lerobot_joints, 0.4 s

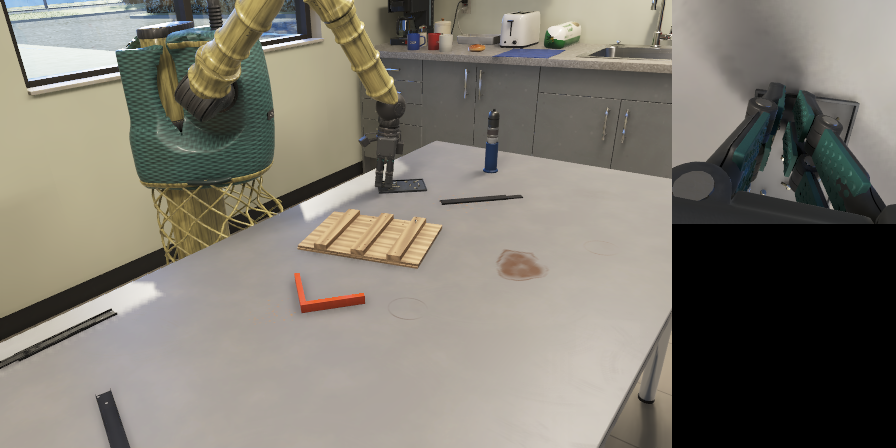R joints 137 19 19 120 -47 -38 43, 609 -178 792, -11 -1 -99, -5 100 0, 11. Torso joints 526. Base. Camera 831 -1718 1374, -22 88 -42, 98 21 -6
{"j1.pos": 136.7, "j2.pos": 18.8, "j3.pos": 19.2, "j4.pos": 119.5, "j5.pos": -47.0, "j6.pos": -37.6, "j7.pos": 42.7, "grip.pos": 10, "t1.pos": 526.3, "forward.pos": 0.0, "left.pos": 0.0, "turn_left.pos": 0.0}

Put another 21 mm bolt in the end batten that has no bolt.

{"j1.pos": 136.2, "j2.pos": 18.6, "j3.pos": 18.8, "j4.pos": 119.6, "j5.pos": -47.3, "j6.pos": -36.8, "j7.pos": 42.8, "grip.pos": 10, "t1.pos": 526.3, "forward.pos": 0.0, "left.pos": 0.0, "turn_left.pos": 0.0}
